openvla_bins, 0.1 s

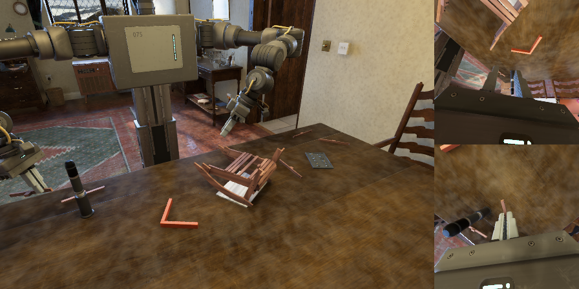R -516 126 710, 27 85 45, -16 50 -85, 4. L 27 -48 872, -54 75 38, -10 39 -92, 34. Base. Camera 657, -2 -88 -47

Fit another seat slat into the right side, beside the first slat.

144 123 133 123 117 116 0 118 123 124 133 118 134 78 128 128 128
